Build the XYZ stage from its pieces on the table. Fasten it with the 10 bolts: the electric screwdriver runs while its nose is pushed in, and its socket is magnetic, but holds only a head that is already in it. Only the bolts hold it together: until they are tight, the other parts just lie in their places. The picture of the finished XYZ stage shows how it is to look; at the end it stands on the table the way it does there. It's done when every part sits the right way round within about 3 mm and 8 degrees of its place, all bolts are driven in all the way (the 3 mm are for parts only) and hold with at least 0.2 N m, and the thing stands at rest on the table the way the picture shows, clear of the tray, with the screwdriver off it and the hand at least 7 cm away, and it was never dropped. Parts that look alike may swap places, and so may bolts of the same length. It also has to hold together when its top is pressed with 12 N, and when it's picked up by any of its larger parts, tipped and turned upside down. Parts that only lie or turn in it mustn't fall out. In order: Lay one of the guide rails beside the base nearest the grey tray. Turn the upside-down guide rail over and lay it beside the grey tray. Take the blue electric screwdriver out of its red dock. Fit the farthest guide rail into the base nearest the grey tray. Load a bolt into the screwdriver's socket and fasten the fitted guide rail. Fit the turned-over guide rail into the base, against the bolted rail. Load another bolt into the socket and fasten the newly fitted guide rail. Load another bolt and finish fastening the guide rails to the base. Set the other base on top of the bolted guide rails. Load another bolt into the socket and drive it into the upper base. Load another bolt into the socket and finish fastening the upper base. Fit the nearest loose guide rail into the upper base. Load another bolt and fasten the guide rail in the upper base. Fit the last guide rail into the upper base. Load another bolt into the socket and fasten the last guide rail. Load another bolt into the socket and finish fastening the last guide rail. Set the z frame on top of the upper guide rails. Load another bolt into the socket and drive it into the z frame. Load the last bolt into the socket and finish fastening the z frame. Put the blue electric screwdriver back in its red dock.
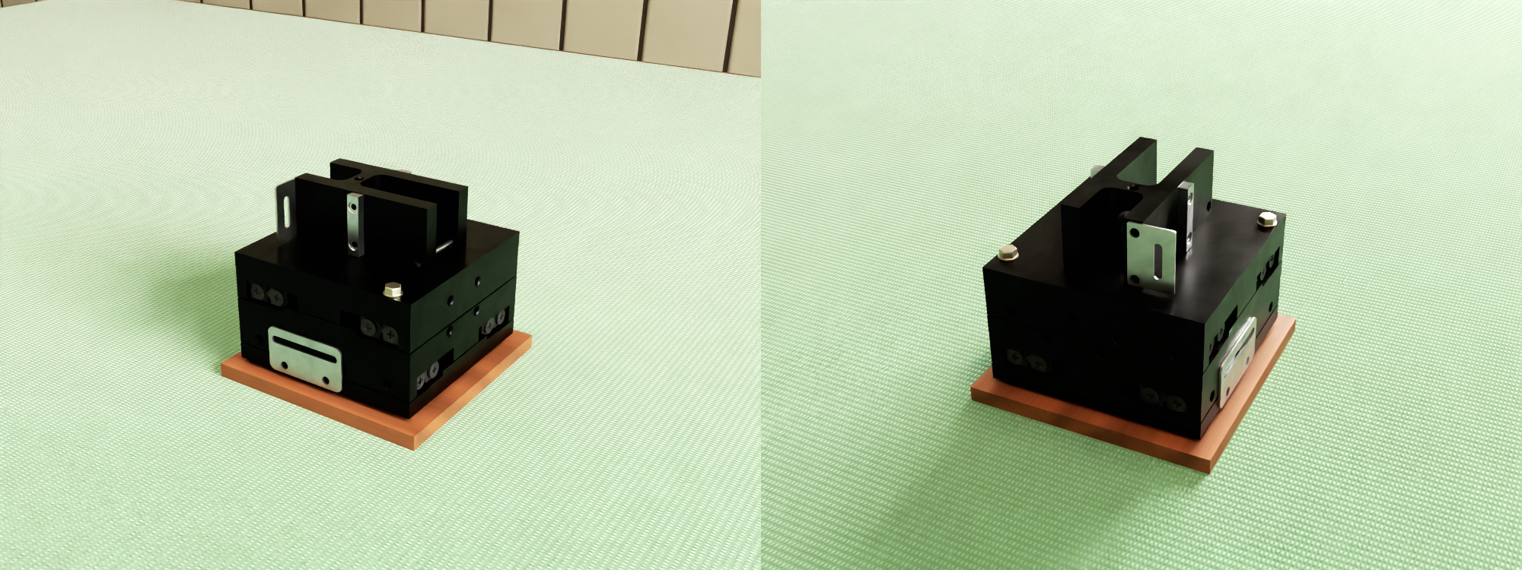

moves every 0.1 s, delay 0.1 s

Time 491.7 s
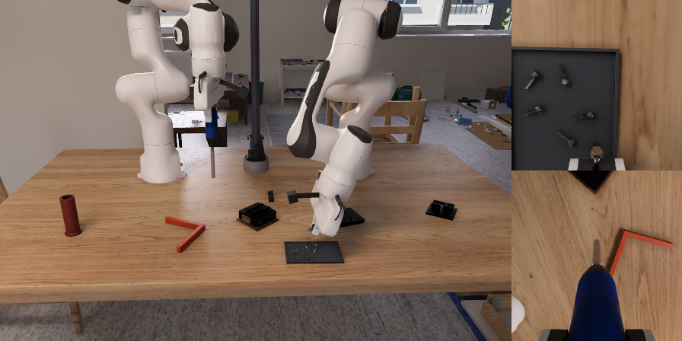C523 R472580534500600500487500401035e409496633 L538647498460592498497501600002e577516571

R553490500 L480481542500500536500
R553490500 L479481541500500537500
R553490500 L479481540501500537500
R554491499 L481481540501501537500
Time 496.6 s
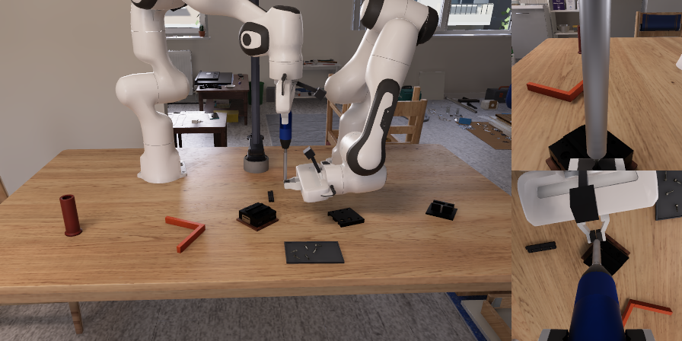C523 R521582535502600500486500401035e428498604 L521631535400508497497501600002e603516571

R501500501
R501500502
hold
R500500501
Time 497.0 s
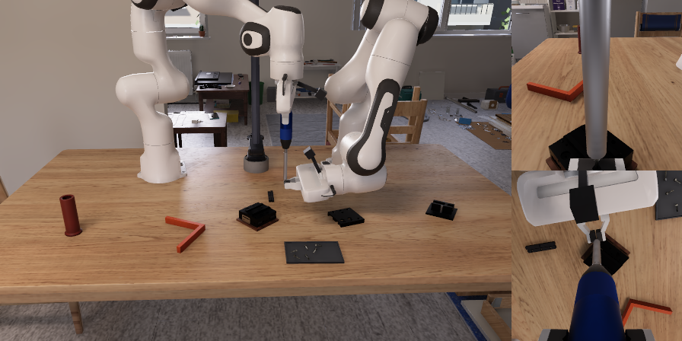C523 R522582535501600500486500401035e428498604 L521631535400508497497501600002e603516571

hold
R499501500
R500502499
R500504499
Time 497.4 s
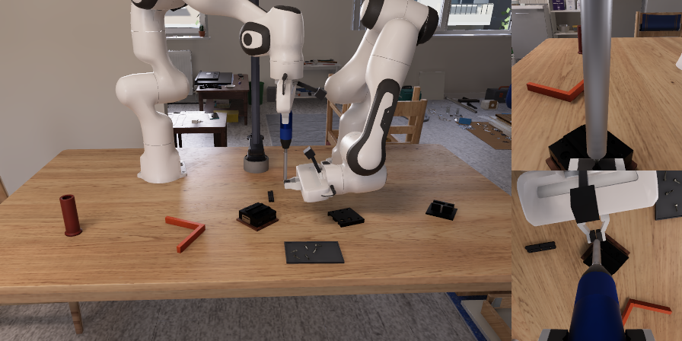C523 R522582535502600499486500401035e428498605 L521631535400508497497501600002e603516571

R500506500
R500507501
R500507501
hold
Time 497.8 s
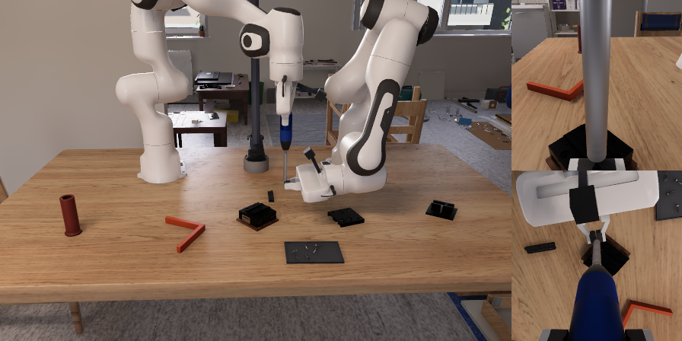C523 R522584535502600500486500401035e428498604 L521631535400508497497501600002e603516571

hold
R500501500
R499500500
R499499500
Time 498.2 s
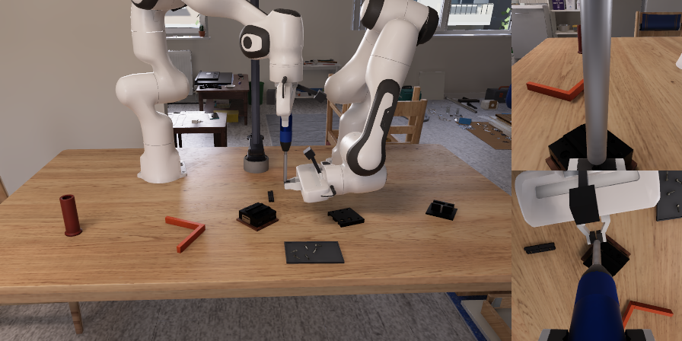C523 R522584535502600500486500401035e428498604 L521631535400508497497501600003e603516571

R500500500
R500500500500500500500
hold
hold
hold
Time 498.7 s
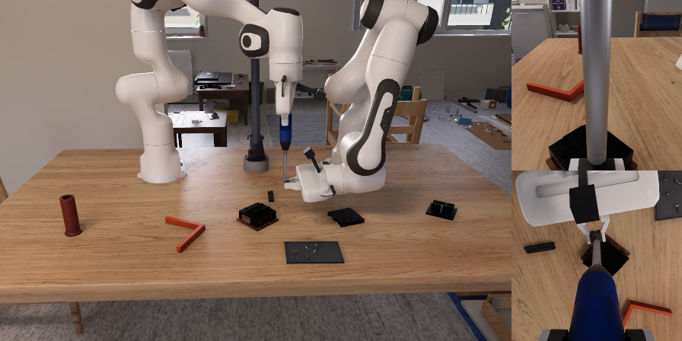C523 R521583535502600499486500401035e428498604 L521631535400508497497501600002e603516571

hold
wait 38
L500500500500500500510
hold
hold
